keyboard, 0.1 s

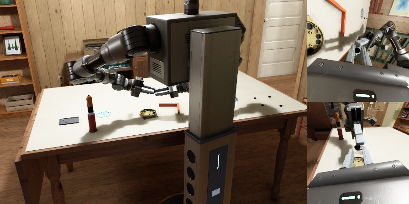R 4 597 1550, -98 17 -3, -7 -26 96, 26. L -22 586 1553, 93 33 16, 34 -94 -5, 18. Base. Camera 1509, -1 39 92, 100 3 0

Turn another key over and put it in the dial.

R> d1 r1 L> a1 j1 x6
